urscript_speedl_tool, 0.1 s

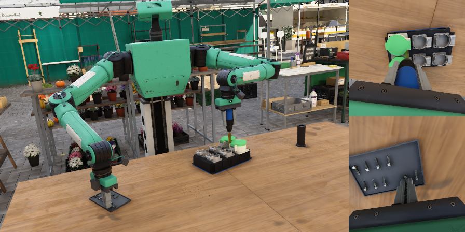R -294 585 961, 0 100 0, 70 0 -71, 3. L 226 414 1312, 2 100 0, -95 2 -32, 36. Base. Camera 600, -2 27 96, 100 7 0

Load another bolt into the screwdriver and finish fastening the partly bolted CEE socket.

speedl(in_tool([0.000, 0.000, 0.000, 0.00, 0.00, 0.00]), a=5) # right
rq_move(254) # right
speedl(in_tool([0.000, 0.000, 0.000, 0.00, 0.00, 0.00]), a=5) # left
rq_move(255) # left
set_base([0.000, 0.000, 0.00])
